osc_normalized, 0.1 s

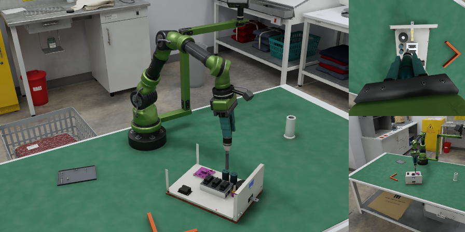R 482 97 256, 13 9 -99, 59 -81 0, 30. Camera 1417 -569 905, -79 40 -46, 47 88 -4

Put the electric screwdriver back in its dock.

[-0.052, 0.105, 0.017, 0.006, -0.014, 0.036, 0.99]
